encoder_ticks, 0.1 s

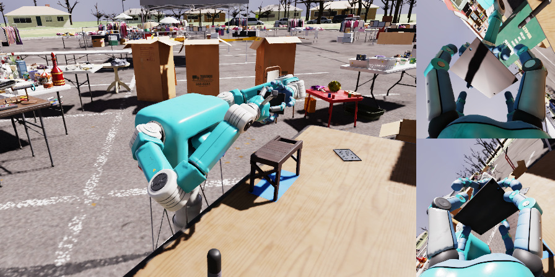R joints 71 48 -29 110 -59 40 -23, 420 -15 449, 0 100 -1, -1 -1 -100, 80, tips 0 -47 123, 48 0 124, 0 47 123, -52 0 124. L joints 97 66 -69 109 5 28 105, 420 10 448, -5 -100 -1, 0 1 -100, 120, tips 0 67 123, 67 0 123, 0 -67 123, -67 0 123. Torso joints 350. Base. Camera 825 -938 722, -55 75 -38, 81 58 -2
2853,2597,1724,3302,1377,2498,1788,80,0,-47,123,48,0,124,0,47,123,-52,0,124,3148,2795,1267,3285,2100,2369,3237,120,0,67,123,67,0,123,0,-67,123,-67,0,123,350,0,0,2048

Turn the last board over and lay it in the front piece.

2853,2597,1724,3302,1377,2498,1787,80,0,-47,123,12,0,114,0,48,123,-9,0,112,3148,2795,1267,3285,2100,2369,3237,112,0,61,123,60,0,123,0,-60,123,-60,0,123,350,0,0,2048
